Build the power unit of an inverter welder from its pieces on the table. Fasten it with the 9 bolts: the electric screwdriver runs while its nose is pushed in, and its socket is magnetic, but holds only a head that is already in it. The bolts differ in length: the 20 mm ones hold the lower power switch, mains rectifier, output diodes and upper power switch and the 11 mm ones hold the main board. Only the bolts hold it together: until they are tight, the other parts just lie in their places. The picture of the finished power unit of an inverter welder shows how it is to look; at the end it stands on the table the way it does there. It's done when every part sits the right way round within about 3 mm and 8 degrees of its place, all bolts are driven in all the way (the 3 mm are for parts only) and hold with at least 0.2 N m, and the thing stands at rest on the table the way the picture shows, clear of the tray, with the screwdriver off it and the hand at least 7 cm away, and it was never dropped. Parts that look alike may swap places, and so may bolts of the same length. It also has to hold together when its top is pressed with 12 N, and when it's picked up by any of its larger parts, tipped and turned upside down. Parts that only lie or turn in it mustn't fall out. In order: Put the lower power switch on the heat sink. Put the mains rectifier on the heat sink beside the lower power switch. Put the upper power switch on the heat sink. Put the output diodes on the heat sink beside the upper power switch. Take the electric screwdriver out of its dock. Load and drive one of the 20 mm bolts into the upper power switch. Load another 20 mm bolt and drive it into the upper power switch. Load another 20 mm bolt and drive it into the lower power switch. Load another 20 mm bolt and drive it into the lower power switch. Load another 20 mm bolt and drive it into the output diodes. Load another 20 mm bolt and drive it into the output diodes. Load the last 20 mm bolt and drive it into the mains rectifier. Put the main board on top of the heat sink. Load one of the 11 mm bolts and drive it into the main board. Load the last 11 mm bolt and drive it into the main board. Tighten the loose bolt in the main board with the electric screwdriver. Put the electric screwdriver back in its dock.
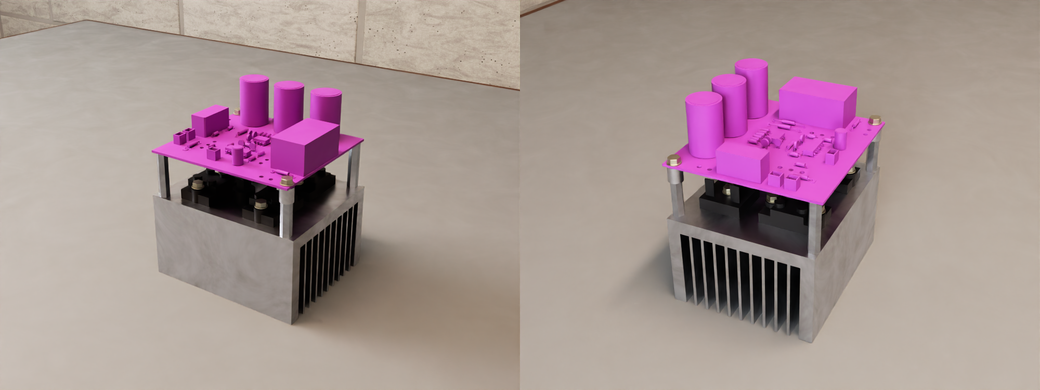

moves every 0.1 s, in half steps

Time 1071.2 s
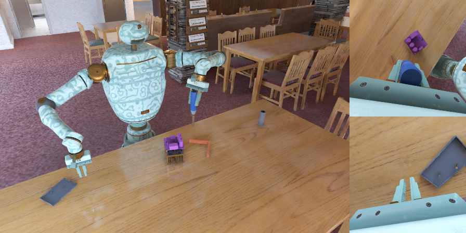C531 R380717467500600500407500464013e333644518 L522654533478594473424501565032e567615611

R408520468500530500500
R410520469500530500500
R416520470499528502500
R424518475497524501500
R446512481498518499500
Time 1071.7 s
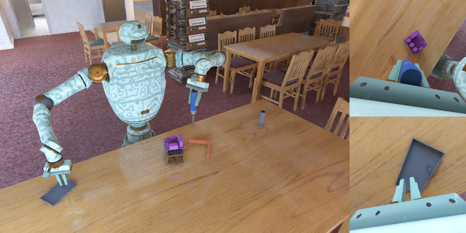C531 R358722459500600500401500487013e330641520 L522654533478594473424501565032e567615611

R466508487500512500500
R484502495
R496500500499502502500
hold
hold
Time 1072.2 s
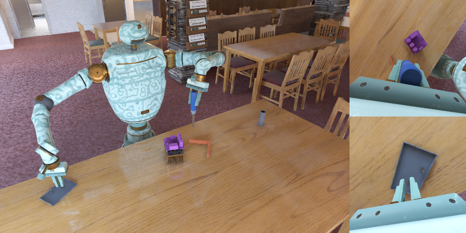C531 R355723458500600500400500491013e330642521 L522654533478594473424501565032e567615611

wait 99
R499500502500500500503
R500504504500502500500
R498510508500504500497
R498516511500504500500
R499520513498506499500
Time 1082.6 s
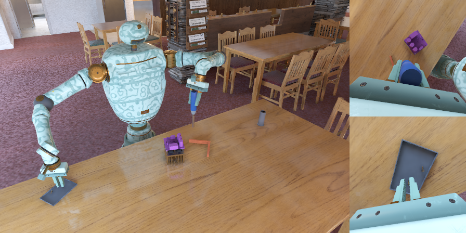C531 R355725459500600500400500493011e329642521 L522654533478594473424501565032e567615611

R499524513
R499522509500504500500
R500518504
R499512502
R499506502
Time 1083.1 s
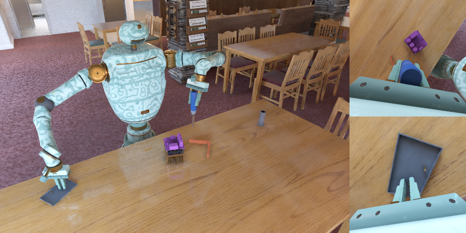C531 R355730461500600500400500496011e330644521 L523654533478594473424501565032e567615611

R499502502
hold
R500500500
R500500500500500500489
hold
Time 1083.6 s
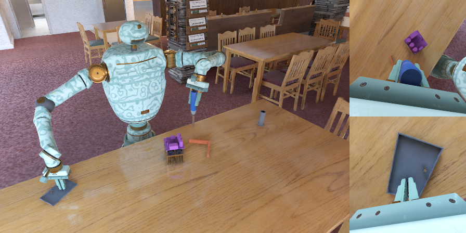C531 R355731461500600500400500496003e330644521 L522654533478594473424501565032e567615611

hold
hold
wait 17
R501494503 L492496498
R501488503 L483496493
R503476502501500498500 L469494482
